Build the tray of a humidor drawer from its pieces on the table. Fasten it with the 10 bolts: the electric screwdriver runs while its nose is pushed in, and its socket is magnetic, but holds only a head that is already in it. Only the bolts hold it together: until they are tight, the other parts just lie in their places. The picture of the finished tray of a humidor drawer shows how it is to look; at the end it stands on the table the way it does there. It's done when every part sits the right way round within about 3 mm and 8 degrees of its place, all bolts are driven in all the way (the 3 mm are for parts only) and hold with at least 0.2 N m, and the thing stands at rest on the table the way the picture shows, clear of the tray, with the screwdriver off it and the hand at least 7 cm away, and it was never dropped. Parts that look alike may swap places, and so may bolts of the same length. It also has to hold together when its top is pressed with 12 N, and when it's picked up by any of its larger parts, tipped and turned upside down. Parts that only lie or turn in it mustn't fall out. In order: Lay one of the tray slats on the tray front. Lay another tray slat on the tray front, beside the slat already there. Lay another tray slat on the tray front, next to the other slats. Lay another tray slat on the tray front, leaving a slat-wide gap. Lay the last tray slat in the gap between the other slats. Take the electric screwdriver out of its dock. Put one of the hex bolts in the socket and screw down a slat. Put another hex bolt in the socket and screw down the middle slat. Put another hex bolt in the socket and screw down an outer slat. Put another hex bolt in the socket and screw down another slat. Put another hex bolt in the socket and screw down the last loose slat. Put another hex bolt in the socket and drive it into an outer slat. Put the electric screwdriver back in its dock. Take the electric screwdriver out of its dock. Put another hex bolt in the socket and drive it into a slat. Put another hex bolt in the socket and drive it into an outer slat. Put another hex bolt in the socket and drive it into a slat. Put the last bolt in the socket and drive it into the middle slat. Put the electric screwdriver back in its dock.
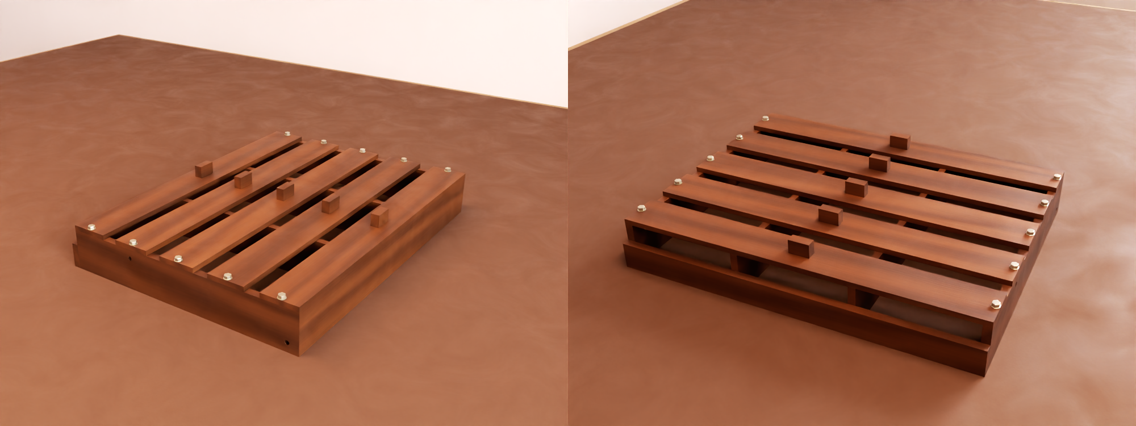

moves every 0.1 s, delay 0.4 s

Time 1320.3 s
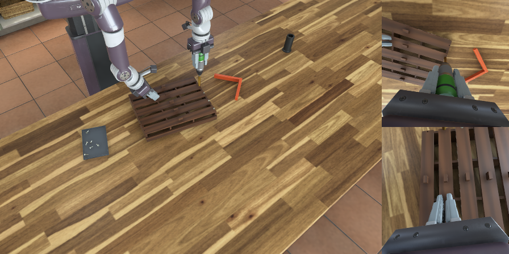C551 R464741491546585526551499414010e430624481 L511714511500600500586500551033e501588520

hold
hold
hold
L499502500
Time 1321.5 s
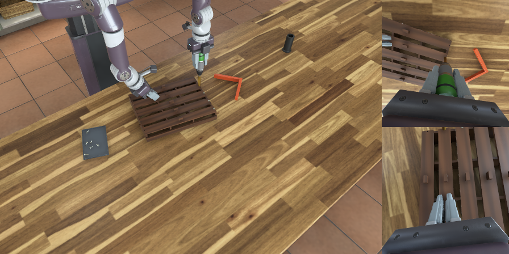C551 R464741491546585526551499414010e430624481 L511714511500600500586500551033e501588520

hold
hold
L500502501
hold
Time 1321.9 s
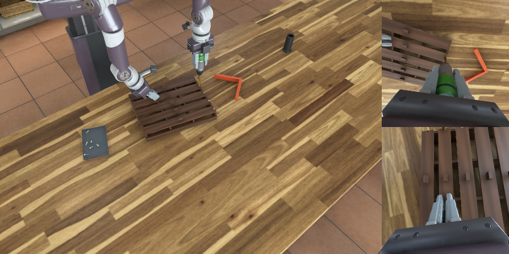C551 R464741491546585526551499414010e430624481 L511714511500600500586500551033e501588521

hold
L499502500
hold
R500499500 L500499501
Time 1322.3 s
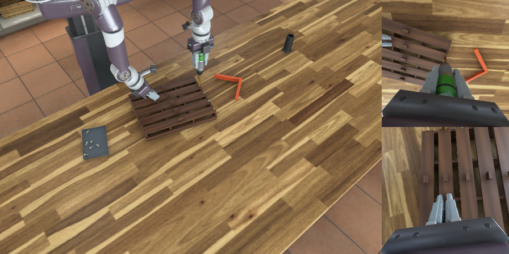C551 R464741491546585526551499414010e430624481 L511714511500600500586500551033e501588521

L499499501
L499500501
hold
hold
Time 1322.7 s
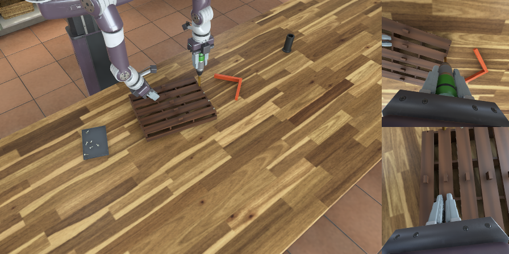C551 R464741491546585526551499414010e430624481 L511714511500600500586500551033e501588520

R499500501
hold
hold
hold
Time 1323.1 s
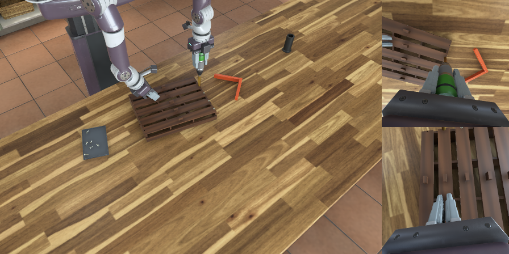C551 R465741491546585526550500414010e430624481 L511714511500600500586500551033e501588521

hold
hold
hold
hold
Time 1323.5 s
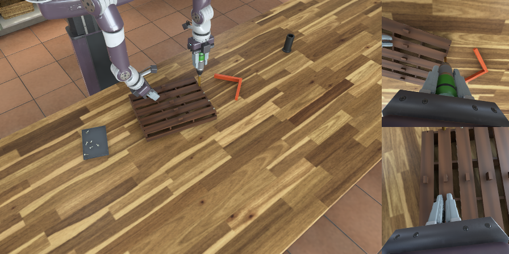C551 R465741491546585526550499414010e430624481 L511714511500600500586500551033e501588521

hold
hold
hold
hold
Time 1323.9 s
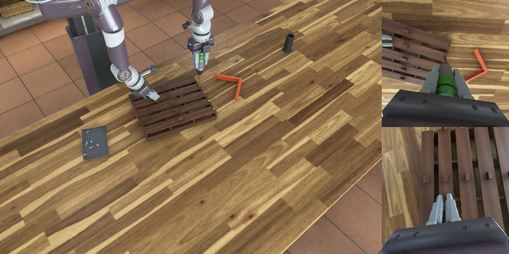C551 R465741491546585526550499414010e430624481 L511714511500600500586500551033e501588521

R499502501 L499500501
R499504501
L499500501
hold
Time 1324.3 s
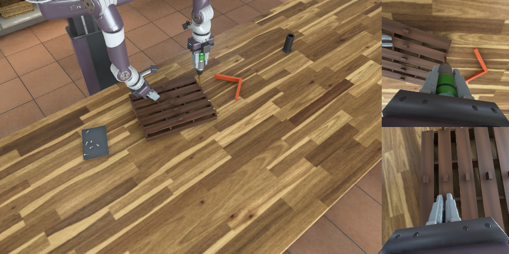C551 R465741491546585526550499414010e430624481 L511714511500600500586500551033e501588521

hold
hold
hold
hold
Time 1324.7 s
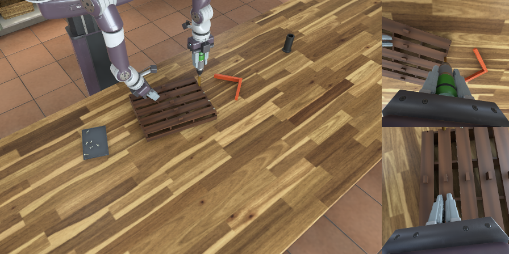C551 R465741491546585526550499414010e430624481 L511713512500600500586500551033e501588521

hold
hold
hold
hold
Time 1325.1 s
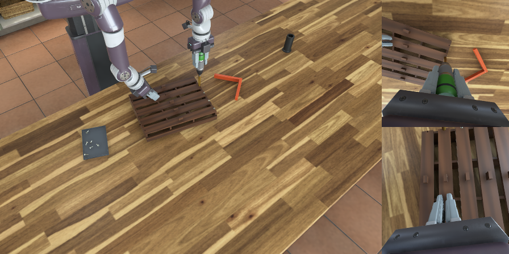C551 R465741491546585526551499414010e430624481 L511713512500600500586500551033e501588521

hold
hold
hold
hold
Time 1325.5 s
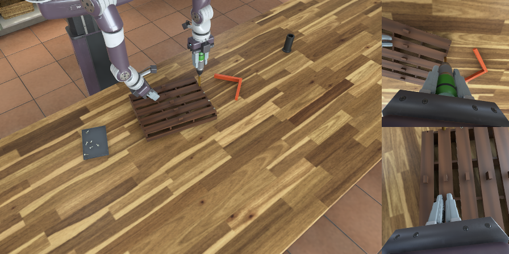C551 R465741491546585527550499414010e430624481 L511713511500600500586500551033e501588521

L499500501
L499499501
hold
hold
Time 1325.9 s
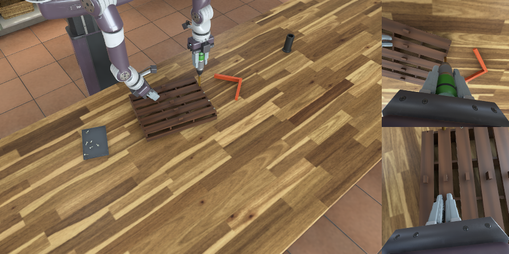C551 R465741491546585527550499414010e430624481 L511713511500600500586500551033e501588521

hold
hold
hold
hold
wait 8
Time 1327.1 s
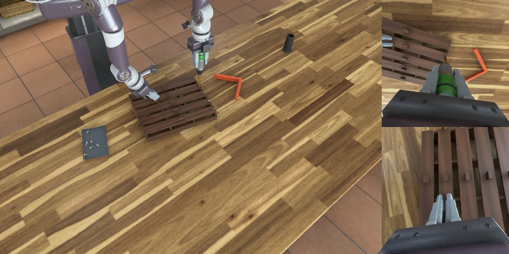C551 R465741491546585526550499414010e430624481 L511713512500600500586500551033e501587521

hold
hold
hold
hold
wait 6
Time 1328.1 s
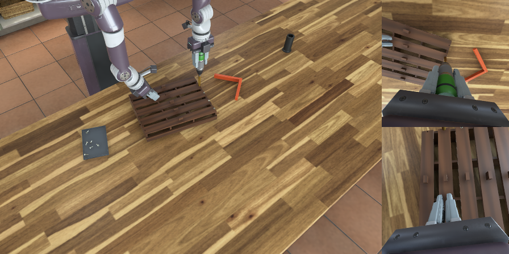C551 R465741491546585526550499414010e430624481 L511713512500600500586500551033e501587521

L499499500
hold
R499504502
hold
